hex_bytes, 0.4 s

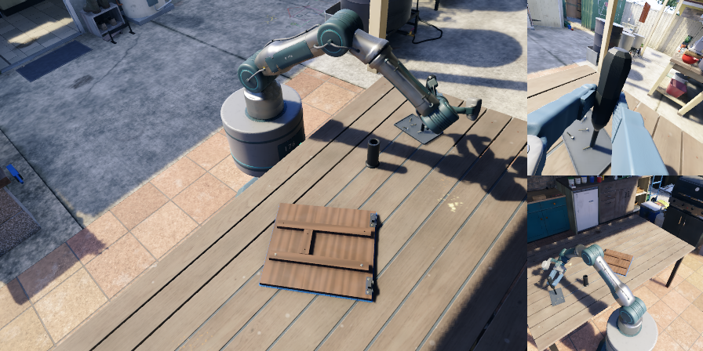R 456 855 1109, 24 36 90, 97 0 -26, 29. Base. Camera 1770, -11 72 69, 99 15 0

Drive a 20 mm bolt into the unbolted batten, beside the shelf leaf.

7ED8417D3800800800FFF800800800
